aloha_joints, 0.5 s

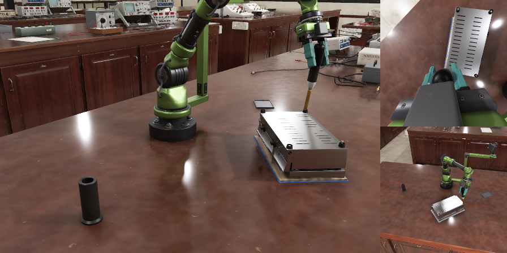R joints 7 30 67 83 -81 101 60, 413 226 271, 34 -17 -93, -50 -87 -2, 39. Camera 789 -906 479, -58 74 -35, 79 62 0
[0.128, 0.529, 1.162, 1.453, -1.417, 1.754, 1.056, 0.42]

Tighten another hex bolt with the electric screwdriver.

[0.057, 0.475, 1.140, 1.534, -1.483, 1.743, 1.170, 0.31]
